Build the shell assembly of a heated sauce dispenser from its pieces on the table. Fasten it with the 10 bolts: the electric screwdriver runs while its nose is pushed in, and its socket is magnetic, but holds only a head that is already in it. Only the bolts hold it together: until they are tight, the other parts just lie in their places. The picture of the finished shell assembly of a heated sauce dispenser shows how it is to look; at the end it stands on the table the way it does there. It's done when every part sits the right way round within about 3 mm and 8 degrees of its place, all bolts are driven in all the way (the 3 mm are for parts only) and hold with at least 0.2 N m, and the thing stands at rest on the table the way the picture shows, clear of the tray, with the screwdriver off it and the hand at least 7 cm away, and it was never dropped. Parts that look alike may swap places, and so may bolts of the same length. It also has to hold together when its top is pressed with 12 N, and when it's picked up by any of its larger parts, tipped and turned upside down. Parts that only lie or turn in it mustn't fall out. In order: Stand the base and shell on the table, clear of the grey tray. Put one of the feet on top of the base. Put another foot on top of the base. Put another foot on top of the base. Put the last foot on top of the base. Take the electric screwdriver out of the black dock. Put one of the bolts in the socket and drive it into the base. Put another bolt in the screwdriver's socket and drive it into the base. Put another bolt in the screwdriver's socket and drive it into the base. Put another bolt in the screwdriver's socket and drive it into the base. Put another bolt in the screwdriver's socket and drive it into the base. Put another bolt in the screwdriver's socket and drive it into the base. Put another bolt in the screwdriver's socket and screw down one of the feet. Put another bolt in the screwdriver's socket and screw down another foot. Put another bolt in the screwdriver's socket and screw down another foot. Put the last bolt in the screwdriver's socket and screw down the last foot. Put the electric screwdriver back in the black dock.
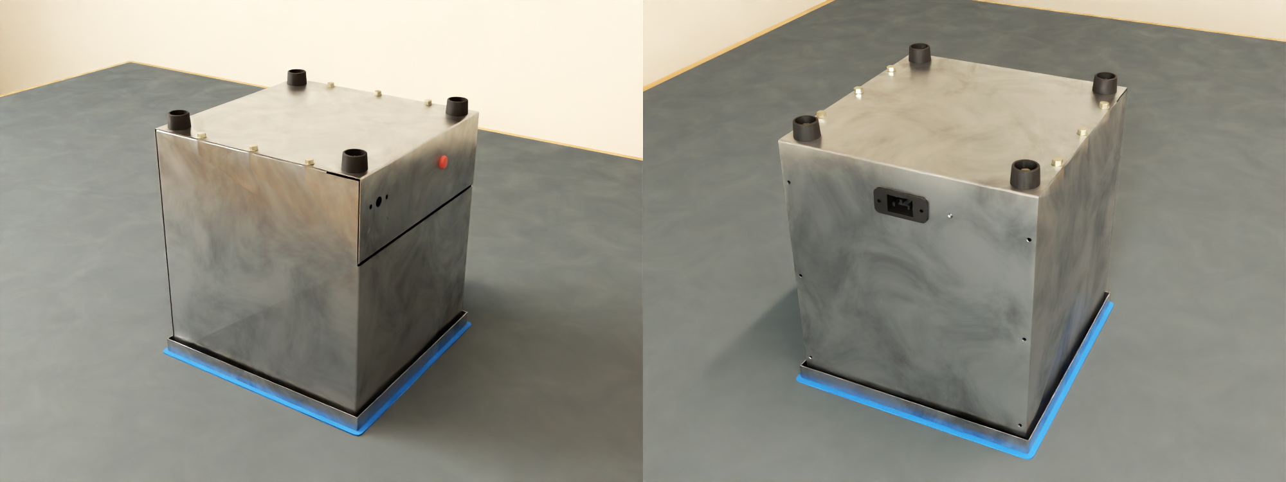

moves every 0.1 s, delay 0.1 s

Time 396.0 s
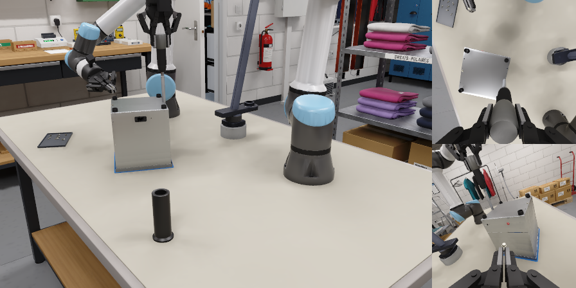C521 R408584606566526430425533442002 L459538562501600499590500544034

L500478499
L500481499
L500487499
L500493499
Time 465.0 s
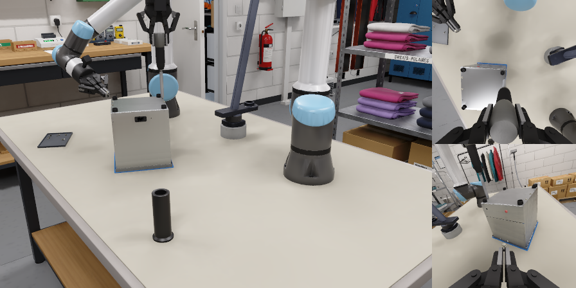C521 R403587606570536438429523433002 L456539574500600498596501529034

R512492499499509489500 L500504500
R507495500500505493500
R503498500500502497500
R500499500500501499500
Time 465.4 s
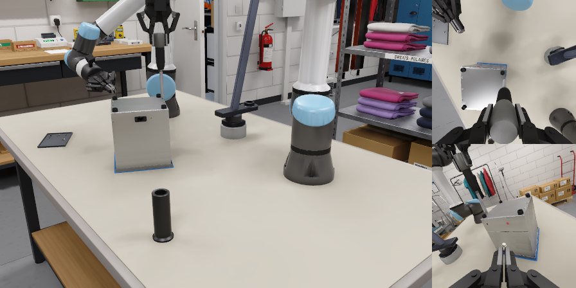C521 R407584606566526430425533442002 L456539574500600498596501529034

hold
R500500500 L500504500
hold
hold
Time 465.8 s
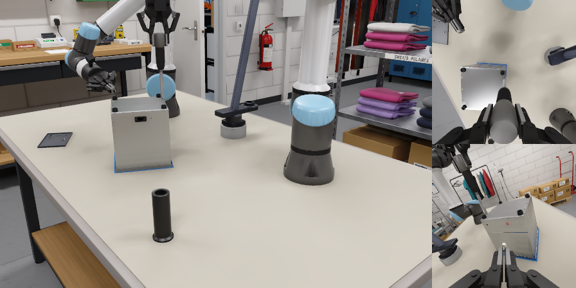C521 R407583606566526429425533442002 L456539574500600498596501529034

L500504500
hold
hold
L500504500
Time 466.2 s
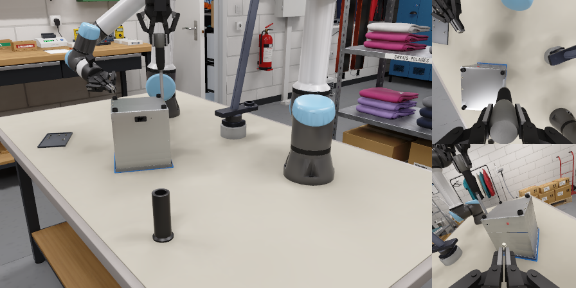C521 R407583606566526429425533442002 L456539574500600498596501529034

hold
hold
L500504500
hold
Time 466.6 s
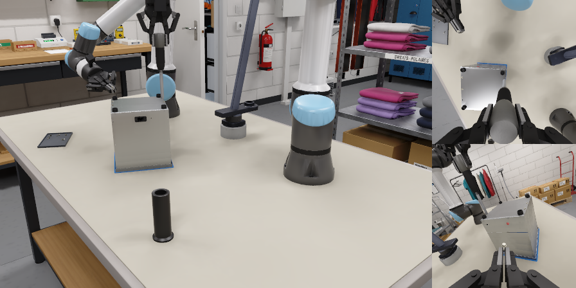C521 R407583606566526429425533442002 L456539574500600498596501529034

hold
L500504500
hold
L500504500
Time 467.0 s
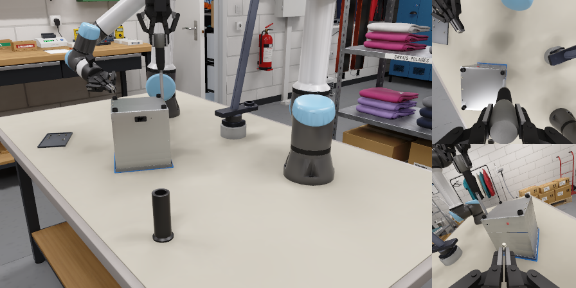C521 R407583606566526429425533442002 L456539574500600498596501529034

hold
hold
L500504500
hold
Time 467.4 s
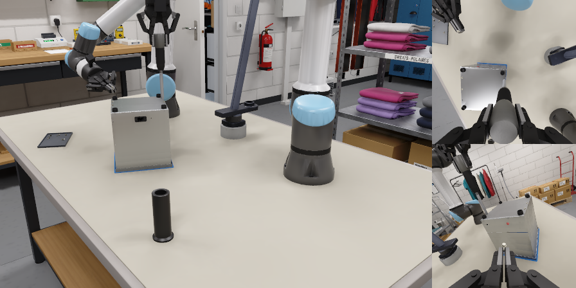C521 R407583606566526429425533442002 L456539574500600498596501529034

L500504500
hold
hold
L500504500
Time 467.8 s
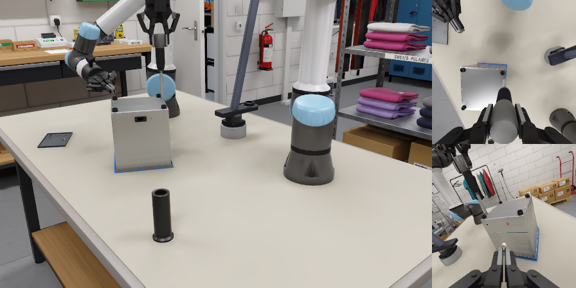C521 R407583606566526429425533442002 L456539574500600498596501529034

hold
hold
L500504500
hold
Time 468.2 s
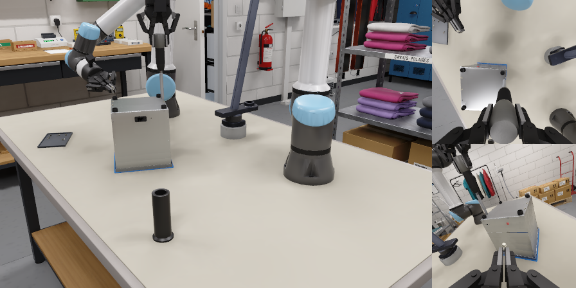C521 R407583606566526429425533442002 L456539574500600498596501529034

L500505500
hold
hold
hold
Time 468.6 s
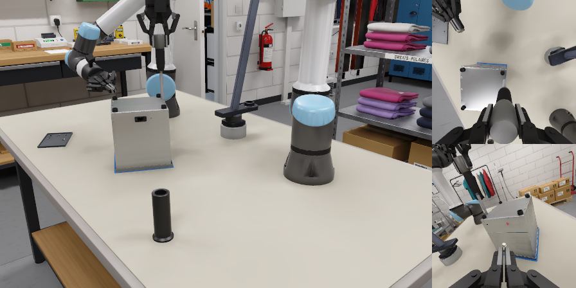C521 R407583606566526429425533442002 L456539574500600498595500530034

hold
hold
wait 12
L500501501
L500497501
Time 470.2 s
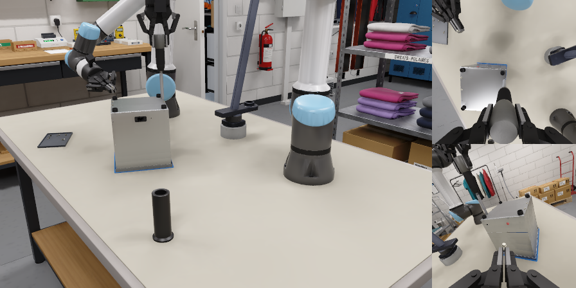C521 R407583606566526429425533442002 L456539574500600498596500529034

L500493500
L500488499
L500480498
L500479498
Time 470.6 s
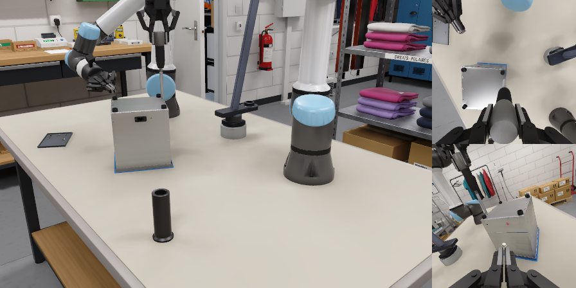C521 R407583606566526429425533442002 L456536574500600498596501529034

L500483499
L500489500
hold
hold
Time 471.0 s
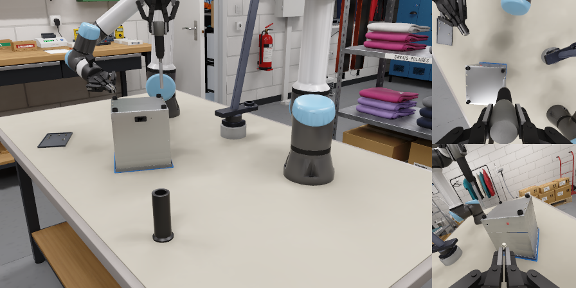C521 R407583606566526429425533442002 L456529573500600498596500529034

hold
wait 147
L497499501500499500500
L493498504500498500500
L484498509500496500500
